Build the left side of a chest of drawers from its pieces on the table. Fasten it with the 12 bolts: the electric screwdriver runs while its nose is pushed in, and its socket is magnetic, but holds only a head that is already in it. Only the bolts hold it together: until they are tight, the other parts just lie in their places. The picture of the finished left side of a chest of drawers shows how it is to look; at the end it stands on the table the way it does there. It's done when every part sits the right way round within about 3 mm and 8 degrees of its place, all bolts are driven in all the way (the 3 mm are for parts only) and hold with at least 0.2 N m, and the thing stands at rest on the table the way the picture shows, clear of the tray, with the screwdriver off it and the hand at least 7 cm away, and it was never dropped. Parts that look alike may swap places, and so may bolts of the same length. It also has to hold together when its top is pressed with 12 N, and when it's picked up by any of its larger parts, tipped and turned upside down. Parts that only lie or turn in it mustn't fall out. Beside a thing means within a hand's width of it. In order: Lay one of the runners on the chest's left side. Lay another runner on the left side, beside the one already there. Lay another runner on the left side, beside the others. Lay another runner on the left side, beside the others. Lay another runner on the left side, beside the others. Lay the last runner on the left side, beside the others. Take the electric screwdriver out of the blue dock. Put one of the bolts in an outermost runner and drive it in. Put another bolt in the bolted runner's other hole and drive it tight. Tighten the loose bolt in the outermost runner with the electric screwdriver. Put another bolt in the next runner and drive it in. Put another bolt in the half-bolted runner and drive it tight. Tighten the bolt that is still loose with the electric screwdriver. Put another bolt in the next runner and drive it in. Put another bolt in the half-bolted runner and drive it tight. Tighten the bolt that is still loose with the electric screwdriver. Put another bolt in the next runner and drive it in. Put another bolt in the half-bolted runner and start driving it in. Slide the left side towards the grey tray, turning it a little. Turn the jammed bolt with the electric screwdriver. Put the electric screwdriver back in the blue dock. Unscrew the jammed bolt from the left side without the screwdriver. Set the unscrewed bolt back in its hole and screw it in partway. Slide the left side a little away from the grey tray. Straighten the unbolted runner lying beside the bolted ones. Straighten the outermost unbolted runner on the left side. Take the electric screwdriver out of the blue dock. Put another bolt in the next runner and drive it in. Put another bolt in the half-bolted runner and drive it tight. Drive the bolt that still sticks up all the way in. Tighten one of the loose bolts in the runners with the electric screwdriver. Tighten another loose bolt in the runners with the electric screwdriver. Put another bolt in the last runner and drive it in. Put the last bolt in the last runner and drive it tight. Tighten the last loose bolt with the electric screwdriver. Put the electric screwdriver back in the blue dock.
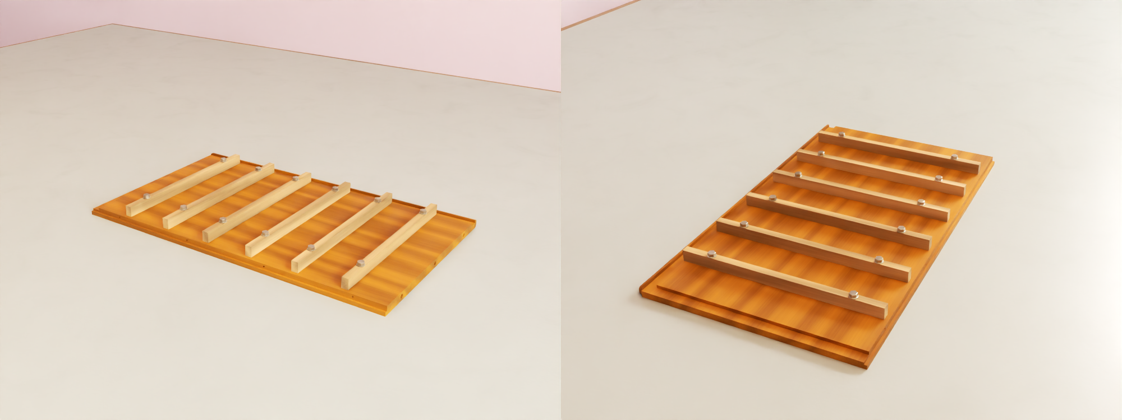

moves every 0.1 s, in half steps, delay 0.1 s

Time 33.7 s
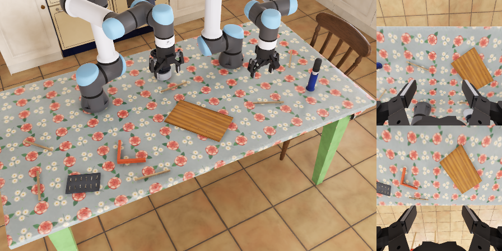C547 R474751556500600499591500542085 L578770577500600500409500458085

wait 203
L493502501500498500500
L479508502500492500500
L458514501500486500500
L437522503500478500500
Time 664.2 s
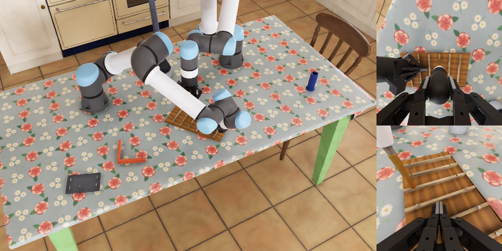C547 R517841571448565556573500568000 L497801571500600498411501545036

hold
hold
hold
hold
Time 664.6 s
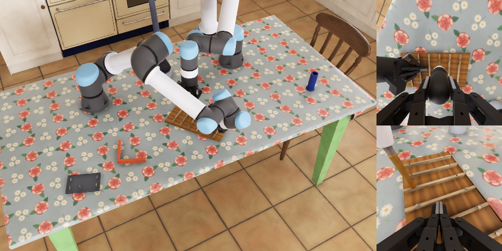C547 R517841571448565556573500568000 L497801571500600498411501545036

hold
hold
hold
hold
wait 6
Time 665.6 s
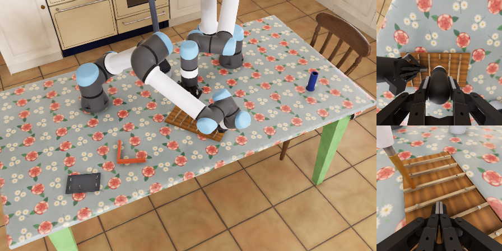C547 R517841571448565556573500568000 L497801571500600498411501545036

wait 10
L500502500
L500496500
L500486500
L500472500
L500452500
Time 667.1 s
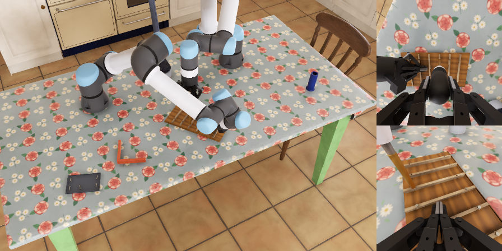C547 R517841571448565556573500568000 L497800571500600498411501545036

L502436501
R500504500498500499514 L500424500
R500490500 L500422500
R504472495500500500493 L500434500
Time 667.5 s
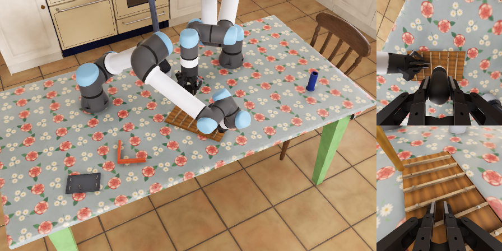C547 R517841571448565555573500568021 L497785571500600498411501545036

R519448482 L500448500
R522442464 L500466500
R496450444498502499500
R462464433497506497500 L501496498
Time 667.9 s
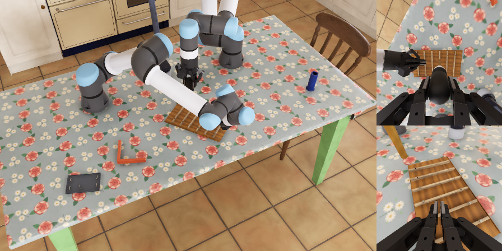C547 R520830566449566555573500568005 L497776571500600498411501546036

R432480435494510493500
R418496444491512492500 L500498500
R411502448488512493500
R411502450486512492505
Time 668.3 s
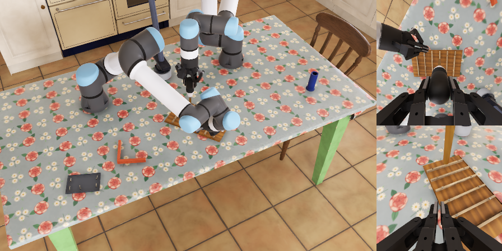C547 R505827552456571555578500562005 L497776571500600498411501545036

R410500452485514489500
R410500452483516488500
R410500452481516489500
R412502452481516489500
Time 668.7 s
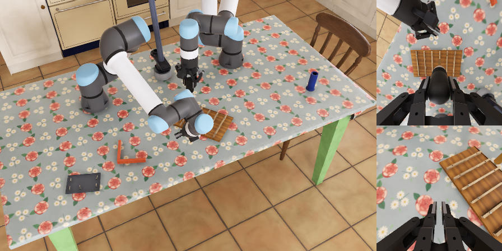C547 R485828541468580552585500553010 L497776571500600498411501545036

R410502452481518489500
R410502452480518491500
R410500452479518493500
R410500452479518493500
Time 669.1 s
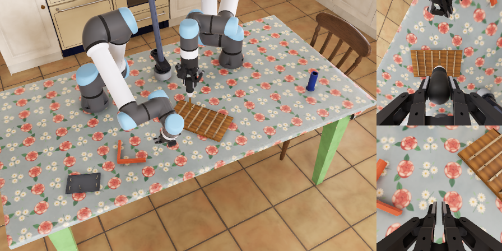C547 R465829531481588543591500540010 L497776571500600498411501545036

R410502452479518493500
R410502452478518495500
R408502451478518495500
R409500449478518495500
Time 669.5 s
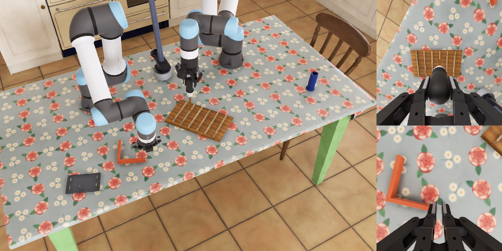C547 R445829520491595531596500527010 L497776571500600498411501545036

R409500449477516497500
R409500449479516497500
R411502450481516498500
R411500450480516500500
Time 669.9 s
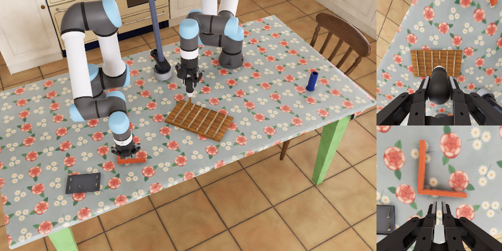C547 R424829509498598517599500514010 L497776571500600498411501545036

R409500449482514501500
R409502449485512500500
R411508450485512500500
R415516454487510501500
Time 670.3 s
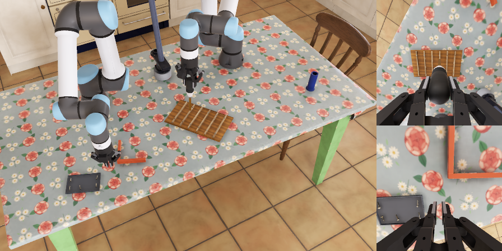C547 R404830498500600505600500503010 L497776571500600498411501545036

R435528465490508502500
R458538477493506501500
R479536489
R495526496
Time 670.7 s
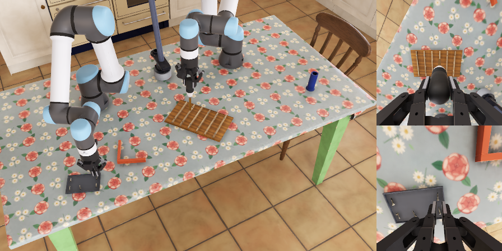C547 R391836492500600499600500497010 L497776571500600498411501545036

R501512498
hold
hold
hold
hold
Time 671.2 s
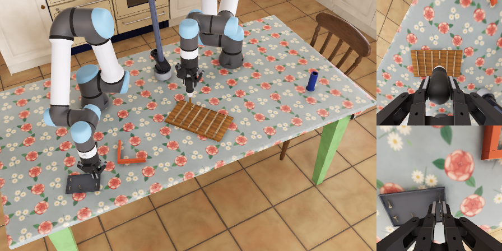C547 R391838491500600499600500497010 L497776571500600498411501545036

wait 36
R500504500500500496500
R498508499500500491500
R496510498500500489500
R496508498500500489500
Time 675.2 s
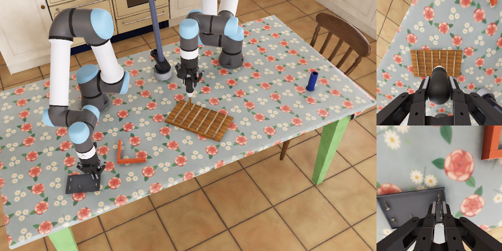C547 R391840491504600498600496497010 L497776571500600498411501545036

R498510499
R500510500499500497500
R500510500
R498508499
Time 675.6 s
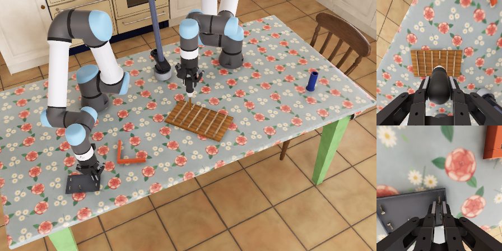C547 R391842491508600498600492498010 L497776571500600498411501545036

R497506501
R497504501
R497504501501500503500
R497502501500500504500
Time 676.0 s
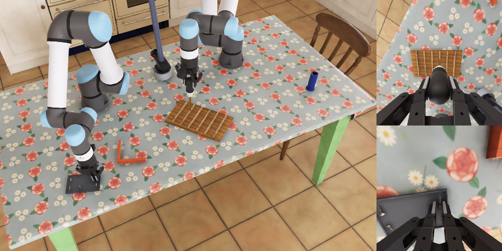C547 R390843491508600498600492498010 L497776571500600498411501545036

R497502501499500506500
R496504500500500509500
R498502499500500509500
R498500499500500509500
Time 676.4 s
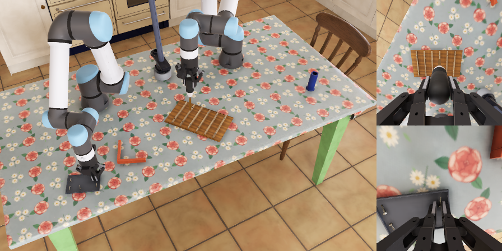C547 R390843491503600499600497498010 L497776571500600498411501545036

R498502499499500506500
hold
R500500500
hold
hold
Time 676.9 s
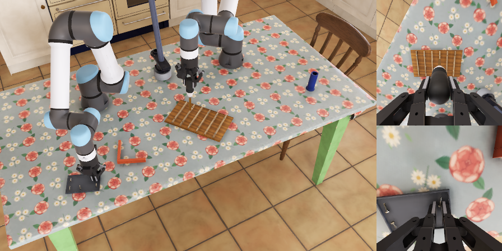C547 R390843491500600498600500498010 L497776571500600498411501545036

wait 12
R500500500500500500497
R500502500
hold
hold
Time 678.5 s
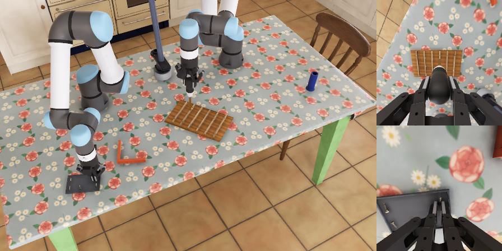C547 R390843491500600498600500497006 L497776571500600498411501545036

R500500500
hold
R500500500500500500504
hold
R500500500500500500496
hold
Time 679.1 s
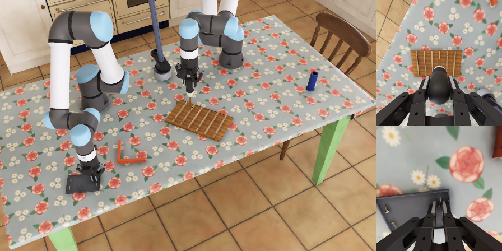C547 R390843491500600498600500497010 L497776571500600498411501545036

R500500500500500500490
hold
hold
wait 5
R500500500500500500514
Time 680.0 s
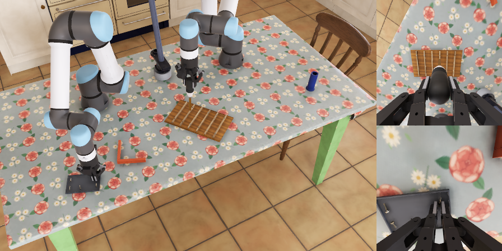C547 R390843491500600498600500497006 L497776571500600498411501545036

R500500500500500500504
hold
hold
hold
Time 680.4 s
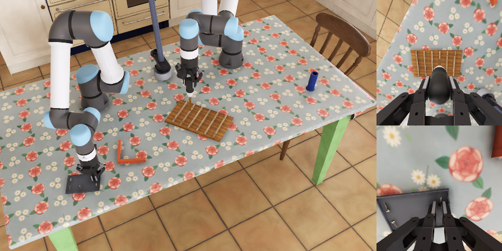C547 R390843491500600498600500498010 L497776571500600498411501545036

R500500500500500500497
R500500500
R500500500500500500503
hold
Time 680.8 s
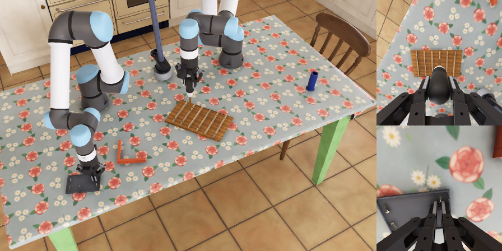C547 R390843491500600499600500497006 L497776571500600498411501545036

R500500500
hold
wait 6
R500494500
R500488500
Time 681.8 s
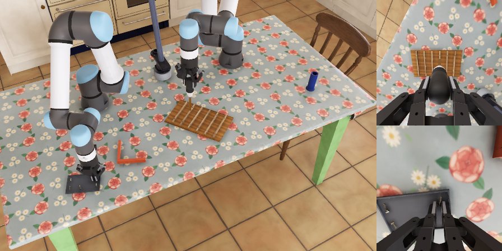C547 R390843491500600499600500497009 L497776571500600498411501545036

R503486499
R506488501
R509486500
R507486499
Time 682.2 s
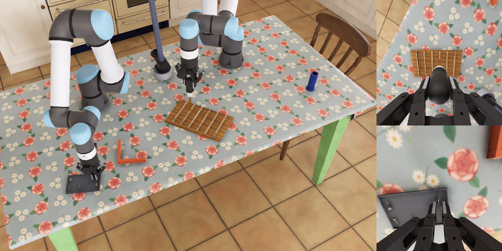C547 R391840491500600499600500498009 L497776571500600498411501545036

R504492500
R502498501
hold
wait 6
R500494500
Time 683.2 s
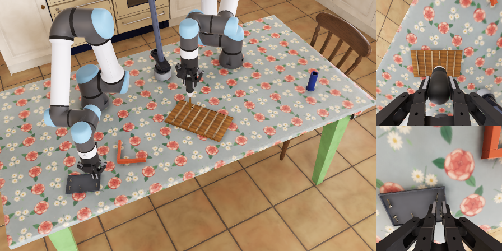C547 R391838491500600499600500497009 L497776571500600498411501545036

R500482500
R500478500
R500492500
R500506500
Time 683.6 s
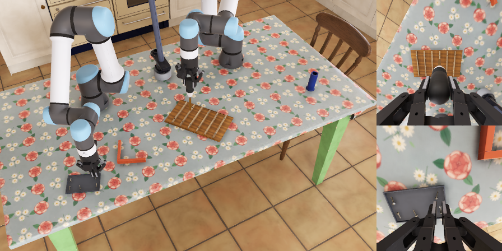C547 R391835491500600499600500497009 L497776571500600498411501545036

R500516500
R498518499
R500512500
hold
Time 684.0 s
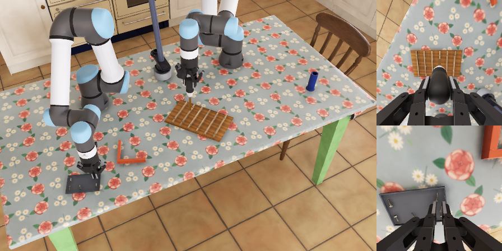C547 R391839491500600499600500497009 L497776571500600498411501545036

hold
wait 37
R500500500500502500500
R497502501501506498500
R495504502500512496500
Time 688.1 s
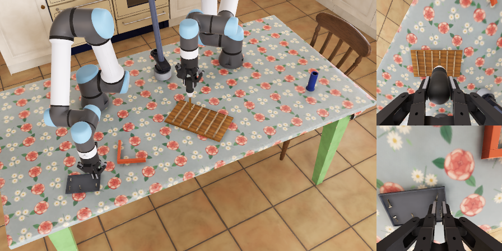C547 R391838491500600499600500497009 L497776571500600498411501545036

R494504504499514493500
R496504505499514493500
R497504503500514496500
R497504503500514496500
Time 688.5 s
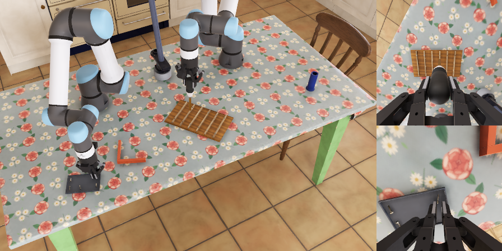C547 R390839492504600498599496487009 L497776571500600498411501545036

R496504505499514493500
R495504502499512493500
R497508501
R499510502500502500500
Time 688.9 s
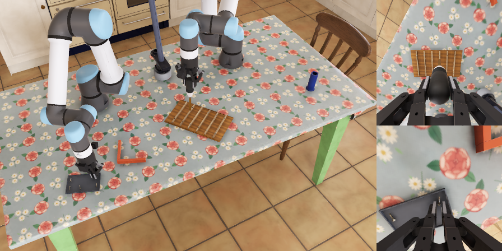C547 R389840492508600497597491477009 L497776571500600498411501545036

R499510502
R498508499
R498506499501500503500
R500504500502500505500
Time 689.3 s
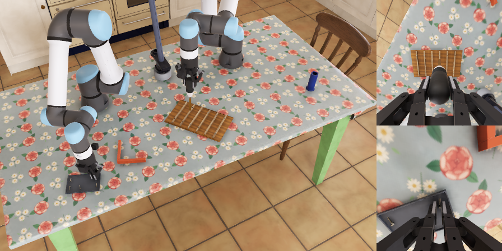C547 R389842492508600497597491476009 L497776571500600498411501545036

R500504500502500510500
R500504500502500514500
R500504500502500510500
R500502500
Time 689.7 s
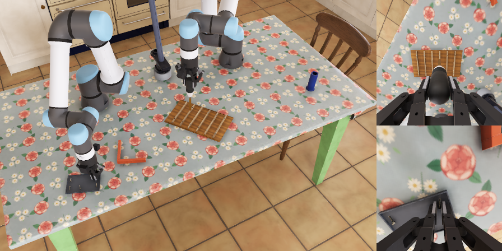C547 R389843492501600499597499476009 L497776571500600498411501545036

hold
hold
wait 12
R500502500500500500503
R500502500500500500497
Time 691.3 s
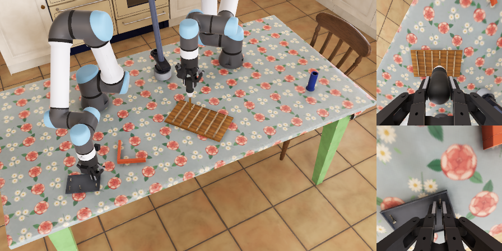C547 R389843492500600499597500476009 L497776571500600498411501545036

hold
hold
R500502500500500500494
hold
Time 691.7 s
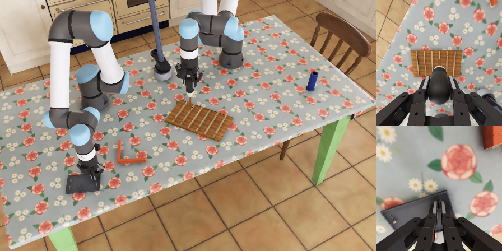C547 R389843492500600499597500476006 L497776571500600498411501545036

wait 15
R500500500500500500514
R500500500500500500504
hold
hold
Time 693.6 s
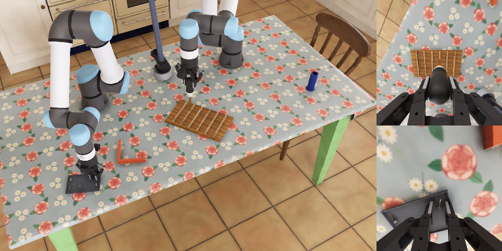C547 R389842492500600499597500476012 L497776571500600498411501545036

hold
R500502500
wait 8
R500498500
R500494500
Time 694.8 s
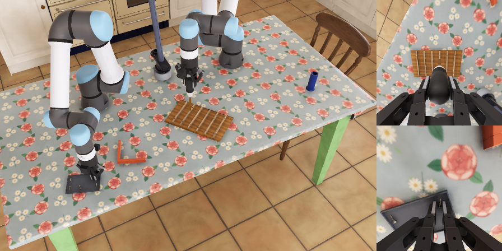C547 R389843492500600499597500476010 L497776571500600498411501545036

R500488500
R502486501
R504486500
R504486500
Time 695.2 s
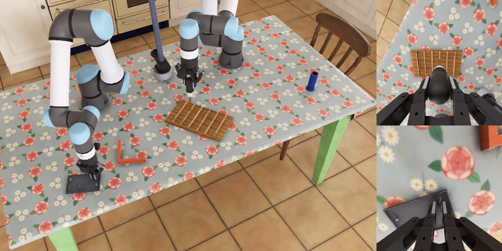C547 R389841493500600499597500476010 L497776571500600498411501545036

R504486500
hold
R500498500
hold
